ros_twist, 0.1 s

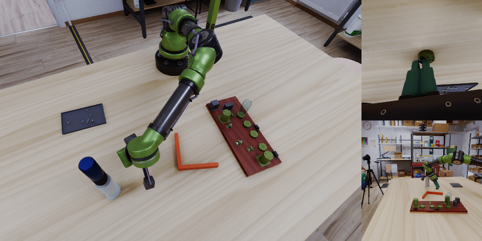R 343 -347 28, -49 -4 -87, 8 -100 0, 5. Camera 622 -380 588, -45 34 -83, 52 85 7

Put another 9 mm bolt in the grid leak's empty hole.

twist: {linear: {x: 0.000, y: 0.000, z: 0.000}, angular: {x: 0.00, y: 0.00, z: 0.00}}
gripper: {position: 0.006}
